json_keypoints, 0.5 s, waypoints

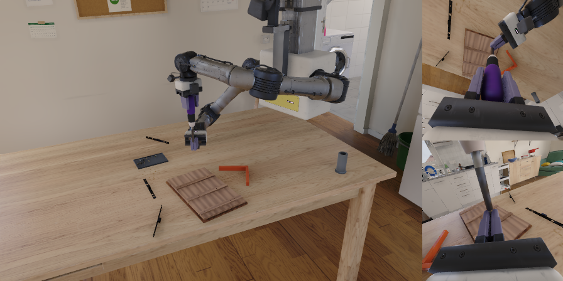R 522 -96 135, 65 76 1, 76 -65 0, 2. L 527 -91 325, 0 0 -100, -100 -3 0, 35. Base. Camera 1201 984 763, -52 -73 -43, -80 60 -4
{"right": {"points": [443.9, -186.6, 134.1, 514.1, -88.7, 135.1, 530.5, -102.8, 135.0]}, "left": {"points": [527.3, -91.6, 444.7, 500.0, -92.0, 324.7, 554.6, -90.6, 324.7]}, "base": [0.0, 0.0, 0.000]}

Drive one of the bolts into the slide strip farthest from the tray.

{"right": {"points": [444.1, -186.7, 134.8, 514.9, -89.2, 136.2, 530.0, -102.3, 136.2]}, "left": {"points": [526.8, -91.7, 437.2, 516.1, -91.7, 317.2, 537.6, -91.2, 317.2]}}
